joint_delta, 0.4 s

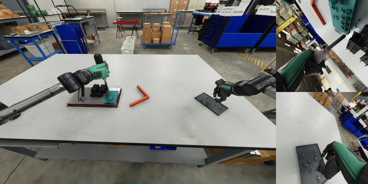R joints 49 76 -39 100 53 -58 43, 577 -439 26, 1 -1 -100, 96 -29 2, 3, tips 17 34 106, 18 60 108, 7 43 74, -10 40 66, -21 39 59. L joints 62 62 -54 111 17 -27 -37, 682 227 163, 95 29 -12, -27 95 16, 0, tips 16 -62 116, 22 -47 118, 5 -32 116, -10 -38 75, -23 -36 73. Torso joints 150. Base. Head 2 29. Camera 201 3 432, 73 2 -69, 3 -100 -1

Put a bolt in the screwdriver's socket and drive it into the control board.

R499501500501500501500499t500500500i500500500m500500500r500500500l500500500 L502494497497503496498501t509488493i497511494m500501499r500498491l501497487 B500500500
